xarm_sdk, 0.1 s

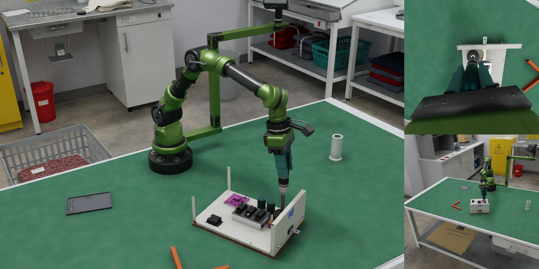R 516 142 200, 13 10 -99, 58 -81 0, 32. Camera 1417 -569 905, -79 40 -46, 47 88 -4
arm.set_servo_cartesian([516.2, 142.4, 200.4, -180.0, -9.5, 35.6])
arm.set_gripper_position(289)

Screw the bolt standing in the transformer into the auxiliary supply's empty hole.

arm.set_servo_cartesian([516.2, 142.3, 199.4, -180.0, -9.5, 35.6])
arm.set_gripper_position(1)
